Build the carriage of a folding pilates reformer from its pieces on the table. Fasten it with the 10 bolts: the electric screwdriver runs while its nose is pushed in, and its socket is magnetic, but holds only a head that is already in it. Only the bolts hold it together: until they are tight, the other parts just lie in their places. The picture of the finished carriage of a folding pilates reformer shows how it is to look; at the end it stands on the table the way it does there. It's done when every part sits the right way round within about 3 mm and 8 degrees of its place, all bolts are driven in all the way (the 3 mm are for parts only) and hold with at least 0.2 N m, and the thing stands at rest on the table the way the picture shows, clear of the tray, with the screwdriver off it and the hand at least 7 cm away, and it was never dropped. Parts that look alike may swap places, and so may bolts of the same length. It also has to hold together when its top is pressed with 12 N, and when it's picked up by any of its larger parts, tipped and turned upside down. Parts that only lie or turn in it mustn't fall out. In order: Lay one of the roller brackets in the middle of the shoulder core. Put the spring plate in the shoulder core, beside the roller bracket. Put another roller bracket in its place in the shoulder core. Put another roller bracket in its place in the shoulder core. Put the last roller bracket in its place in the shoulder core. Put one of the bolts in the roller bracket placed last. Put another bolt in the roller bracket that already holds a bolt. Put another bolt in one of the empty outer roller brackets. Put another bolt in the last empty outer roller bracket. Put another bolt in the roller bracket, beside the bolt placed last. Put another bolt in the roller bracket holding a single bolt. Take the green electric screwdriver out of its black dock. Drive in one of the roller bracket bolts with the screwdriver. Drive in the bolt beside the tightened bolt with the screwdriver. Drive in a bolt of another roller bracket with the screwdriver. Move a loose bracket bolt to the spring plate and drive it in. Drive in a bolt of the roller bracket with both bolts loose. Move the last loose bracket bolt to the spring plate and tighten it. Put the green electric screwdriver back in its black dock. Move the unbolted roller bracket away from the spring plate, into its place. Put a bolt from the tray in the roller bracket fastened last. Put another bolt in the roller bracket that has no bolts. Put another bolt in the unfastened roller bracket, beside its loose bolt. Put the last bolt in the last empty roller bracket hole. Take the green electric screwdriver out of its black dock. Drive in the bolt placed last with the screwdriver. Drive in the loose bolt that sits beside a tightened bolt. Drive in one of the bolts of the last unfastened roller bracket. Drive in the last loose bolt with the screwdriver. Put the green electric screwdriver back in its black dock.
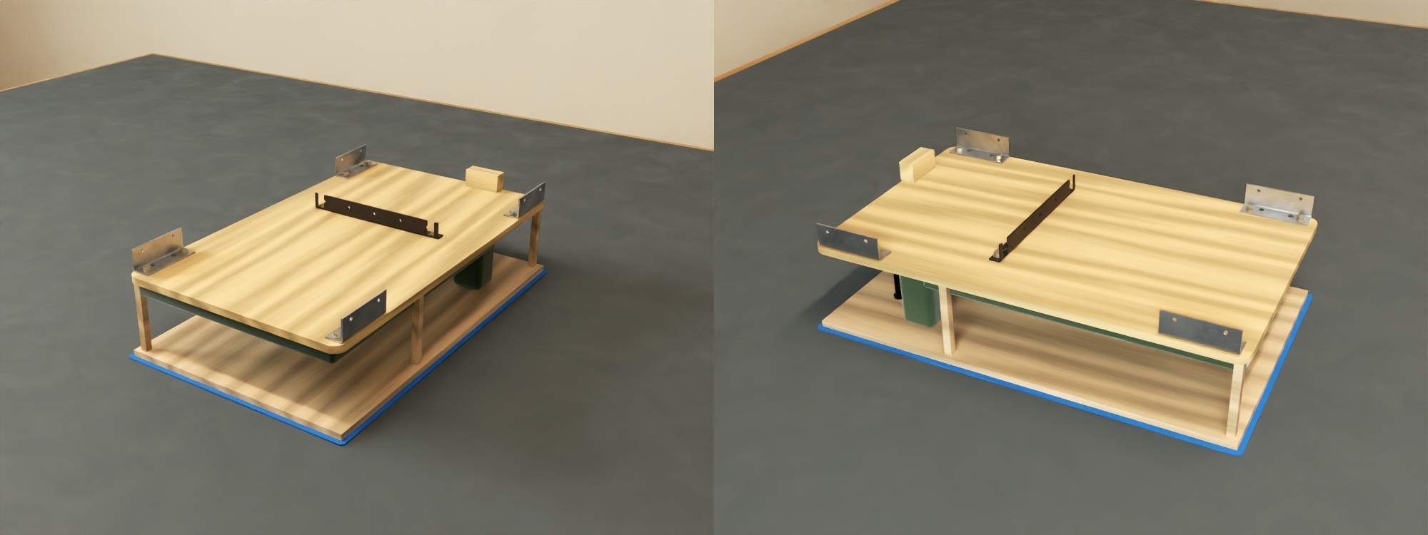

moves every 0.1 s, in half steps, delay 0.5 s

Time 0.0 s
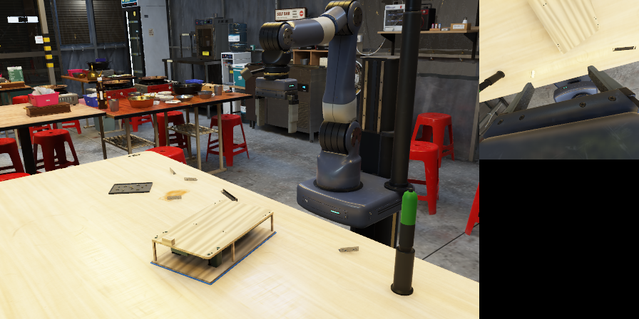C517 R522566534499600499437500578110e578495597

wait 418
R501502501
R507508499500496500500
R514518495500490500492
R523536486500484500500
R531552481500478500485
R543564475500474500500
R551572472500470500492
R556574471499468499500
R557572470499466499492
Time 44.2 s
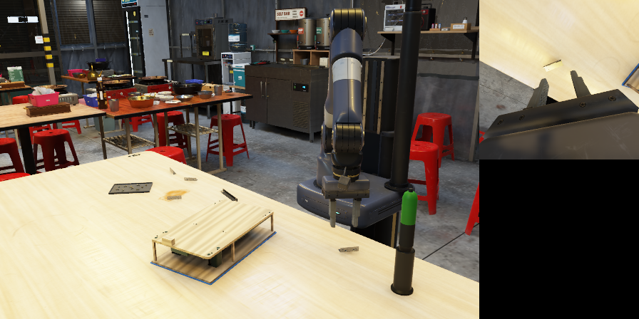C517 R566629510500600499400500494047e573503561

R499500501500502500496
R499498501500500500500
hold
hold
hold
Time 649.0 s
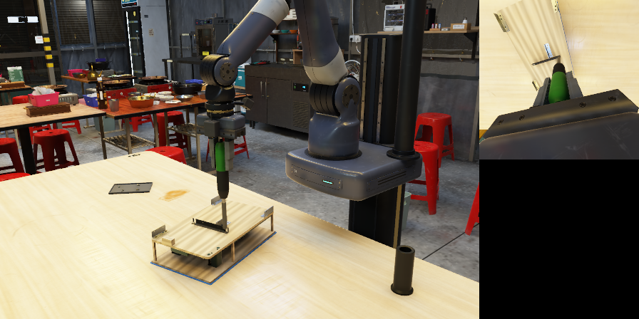C517 R487582504500600501583501444031e536463537

hold
hold
hold
hold
hold
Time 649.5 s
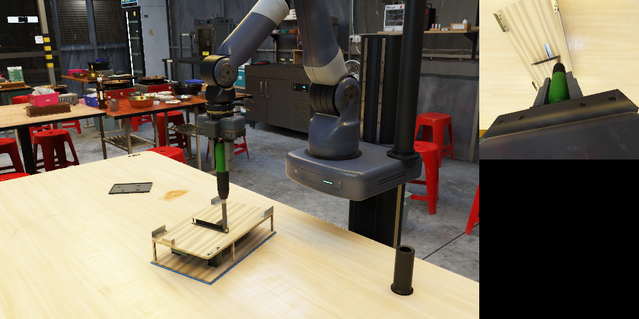C517 R487583504500600501583501444031e535463537

hold
hold
hold
hold
hold
hold
hold
R501498501
R503498503
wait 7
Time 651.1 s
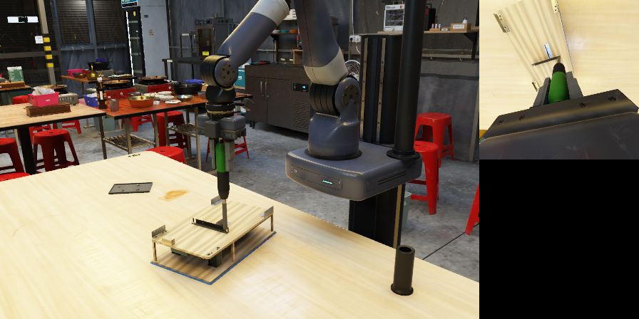C517 R487583505500600501583501444031e535463537

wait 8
R501506501
R501514501
hold
R501498501
R501498501
hold
hold
hold
hold
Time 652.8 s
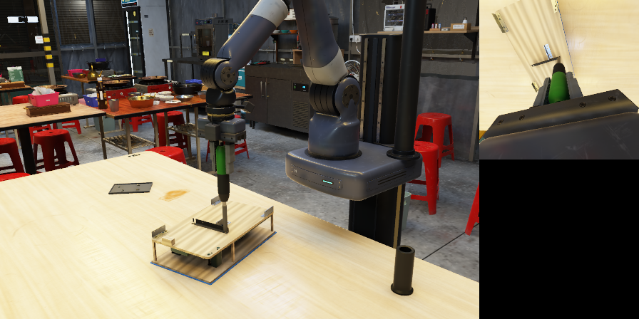C517 R487585505500600501583501444031e534464537

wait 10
R500502500
R500504500
R501506501
R501506501
hold
hold
R501506501
hold
R501506501
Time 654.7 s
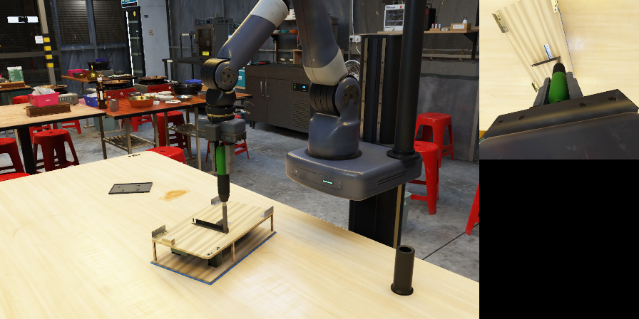C517 R487585505500600501583501444031e534464536

R500506500
hold
R501506501
R501508501
hold
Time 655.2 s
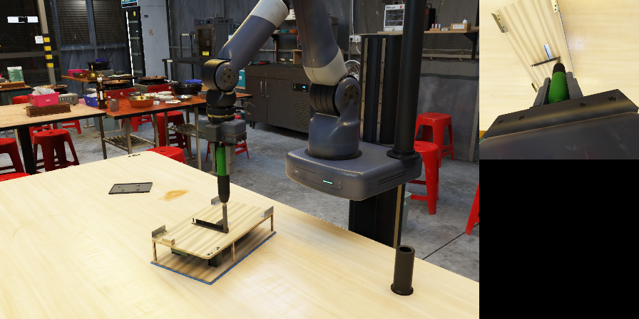C517 R487585505499600501583501444031e534464536

hold
hold
hold
hold
R501508501
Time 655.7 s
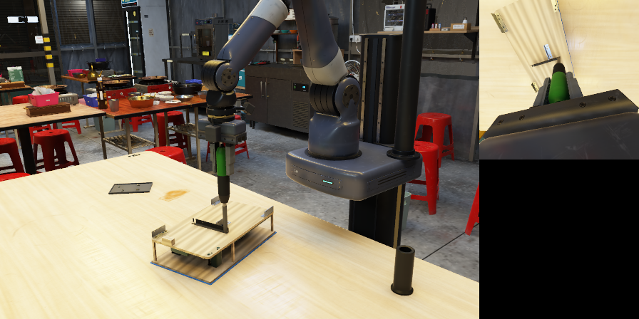C517 R487586505499600501583501444031e534464536

hold
hold
hold
hold
R500508500
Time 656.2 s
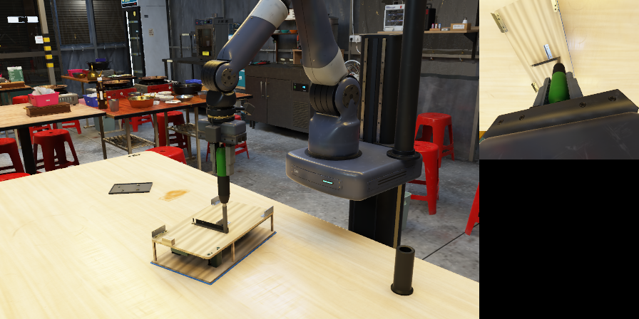C517 R487586505499600501583501444031e534464536

hold
hold
hold
hold
hold
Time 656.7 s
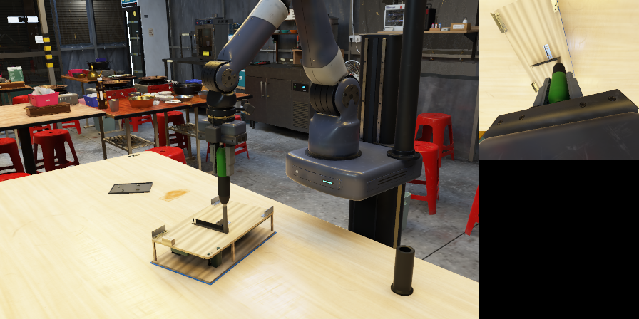C517 R487586505499600501583501444031e534464536

R501508501
hold
hold
hold
hold
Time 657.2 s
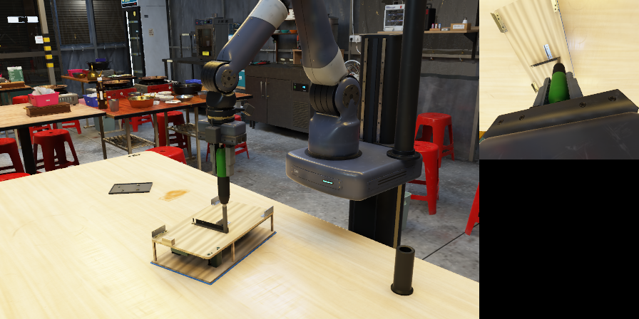C517 R487586505500600501583501444031e533464536

hold
hold
hold
R500508500
hold
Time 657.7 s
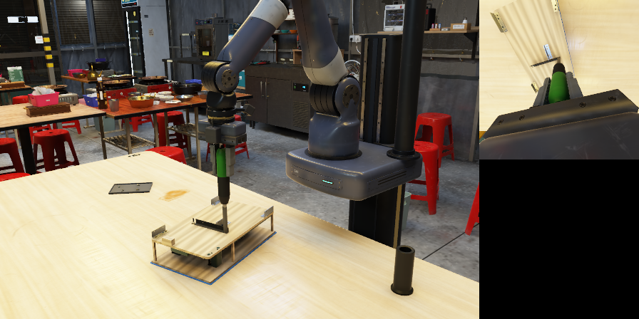C517 R487586505499600501583501445031e534464536

hold
hold
hold
hold
hold
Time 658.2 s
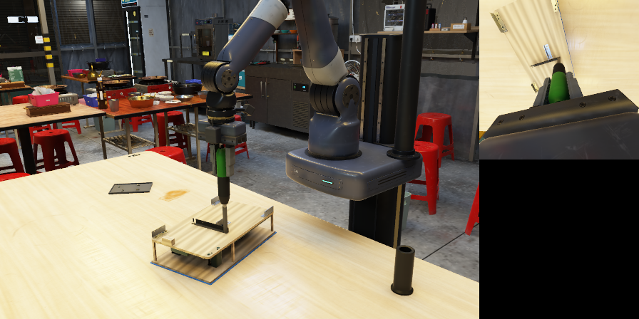C517 R487586505500600501583501444031e533464536

hold
hold
hold
hold
hold
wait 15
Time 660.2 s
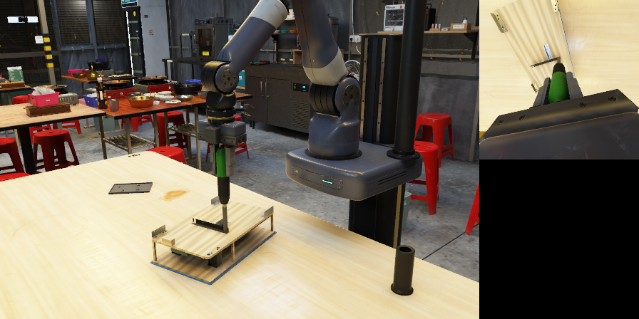C517 R487586505500600501583501444031e533464536

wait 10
R501506501
R500502500
R500496500
R500490500
R501482501
R501472501
R503468503
R501472504
R500478503
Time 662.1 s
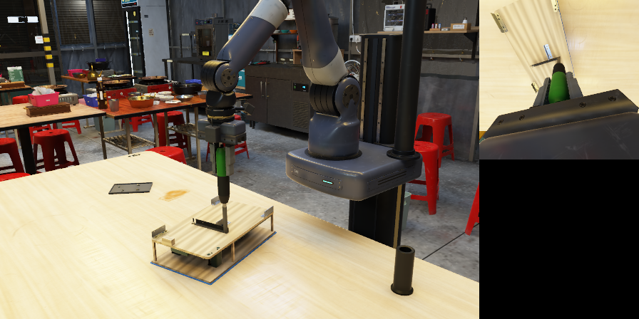C517 R487586505500600501583501444031e534464536

R499486501
hold
hold
hold
hold
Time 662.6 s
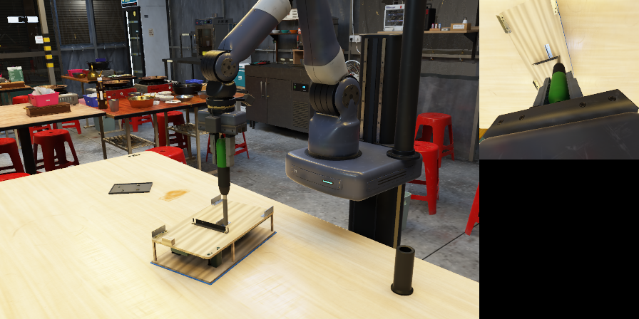C517 R488579505500600501583501444031e538462539

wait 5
R509496497500498500500
R520496492500492500500
R538494482500486500500
R556490474500478500500
R575488469499472499500
R588486465499468499500
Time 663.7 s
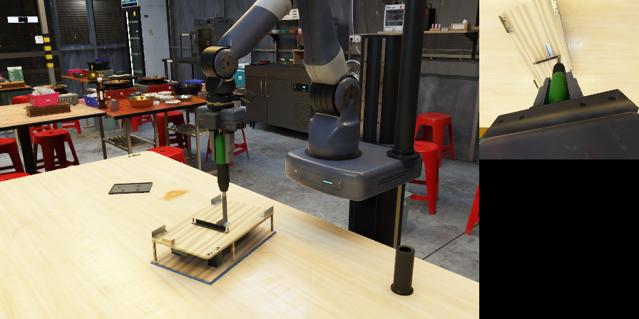C517 R488578505500600501583501444031e539462539

R595488460499466499500
R598490460499466499500
R595490463499466499500
R590488466499466499500
R592488463499464499500
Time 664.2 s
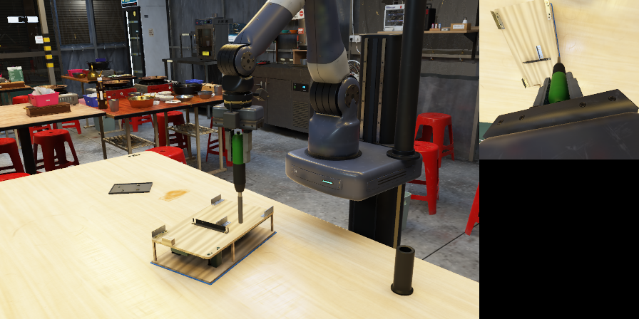C517 R502576498500600501592501461031e548459540

R597488462499466499500
R598486463499466499500
R595484463499466499500
R594484465499466499500
R594484465500466497500
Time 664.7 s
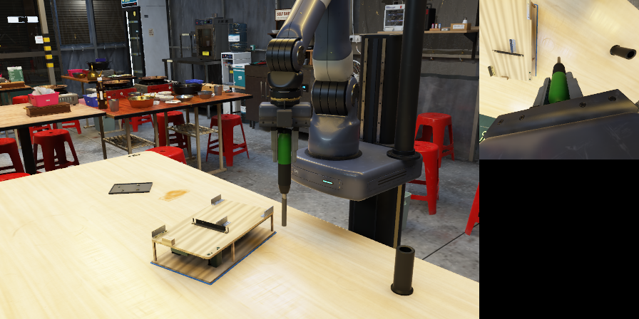C517 R528574487499600500600501494031e558458542

R594488465500466497500
R594492462499466499500
R594490459500464500500
R590488460500466500500
R577496467499472499500
